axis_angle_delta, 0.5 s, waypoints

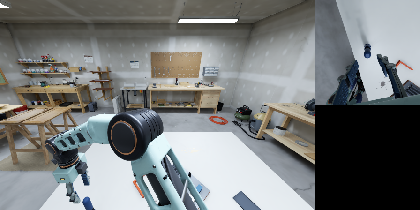R 318 488 303, 0 1 -100, 100 1 0, 60. Base. Camera 13 135 851, 93 0 -37, 0 -100 0

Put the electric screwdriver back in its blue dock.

done
